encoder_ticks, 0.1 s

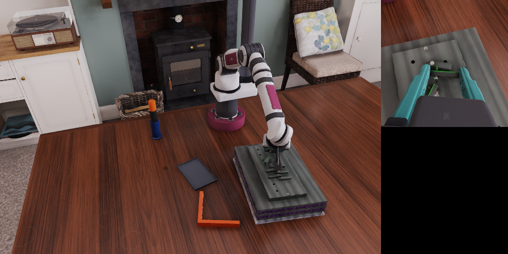R joints 3 55 69 -22 114 162, 374 44 879, -57 30 -77, 46 89 1, 43. Camera 1127 -416 1604, -79 17 -59, 25 97 -5
2085,2676,2831,1797,3343,3894,43

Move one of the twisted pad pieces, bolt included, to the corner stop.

2083,2667,2828,1788,3362,3888,39
